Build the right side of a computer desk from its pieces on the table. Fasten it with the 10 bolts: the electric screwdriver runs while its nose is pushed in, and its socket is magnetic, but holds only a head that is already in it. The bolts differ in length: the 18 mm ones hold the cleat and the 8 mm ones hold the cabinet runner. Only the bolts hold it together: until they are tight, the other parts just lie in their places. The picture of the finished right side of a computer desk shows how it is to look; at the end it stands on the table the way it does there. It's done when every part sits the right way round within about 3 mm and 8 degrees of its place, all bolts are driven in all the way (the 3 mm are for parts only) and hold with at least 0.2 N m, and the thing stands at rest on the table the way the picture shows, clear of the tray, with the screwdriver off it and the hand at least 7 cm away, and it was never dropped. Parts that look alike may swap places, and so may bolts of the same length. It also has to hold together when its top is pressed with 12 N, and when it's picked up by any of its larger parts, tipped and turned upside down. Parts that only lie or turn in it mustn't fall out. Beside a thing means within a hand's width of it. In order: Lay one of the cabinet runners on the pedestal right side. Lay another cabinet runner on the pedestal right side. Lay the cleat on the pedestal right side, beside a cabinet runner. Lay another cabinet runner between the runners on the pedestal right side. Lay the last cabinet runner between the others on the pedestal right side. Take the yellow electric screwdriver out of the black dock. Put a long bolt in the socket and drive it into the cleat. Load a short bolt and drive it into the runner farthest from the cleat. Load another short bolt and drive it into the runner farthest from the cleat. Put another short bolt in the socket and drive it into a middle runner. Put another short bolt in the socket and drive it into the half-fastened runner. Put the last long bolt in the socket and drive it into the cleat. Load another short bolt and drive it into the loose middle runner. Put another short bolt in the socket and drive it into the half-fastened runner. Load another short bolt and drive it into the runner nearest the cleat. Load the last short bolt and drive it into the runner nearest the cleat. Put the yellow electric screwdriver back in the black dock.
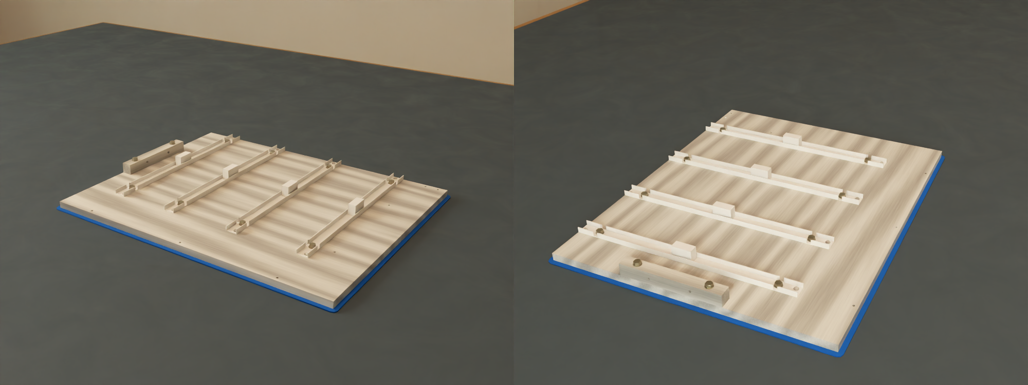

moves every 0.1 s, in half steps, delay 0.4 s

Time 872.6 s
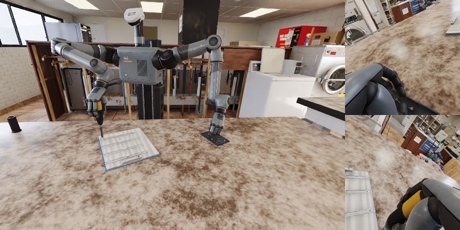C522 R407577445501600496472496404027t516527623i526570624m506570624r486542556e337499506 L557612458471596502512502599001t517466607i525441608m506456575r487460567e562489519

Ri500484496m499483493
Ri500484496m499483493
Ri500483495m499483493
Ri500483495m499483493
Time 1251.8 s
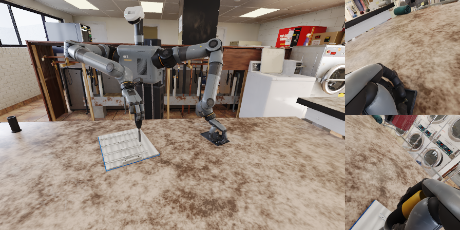C522 R459574433505600497551495414027t517527623i526570624m506570624r486542556e366502487 L565618445490596475407500536002t517467608i525441609m506456575r487460566e562496507

Ri500483495m499484494 Lt500496500i500504500
Ri500483495m499484494 L501506498i500504500
Ri500483495m499484493 L501506498t500496500i500505500
Ri500483495m499484493 L501506498i500504500
Ri500483495m499484494 Lt500497500i500505500
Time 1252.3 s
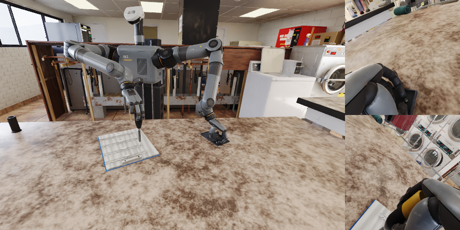C522 R459574433505600497551495414027t517527623i526570624m506570624r486542556e366502487 L565618445490596475407500536002t517467608i525441609m506456575r487460566e562496507

Ri500483495m499484494
Ri500483495m499484494 Lt500497501
Ri500483495m499484494 Lt500501500
Ri500483495m499484494 Lt500501500i500501499m500500498r500500498
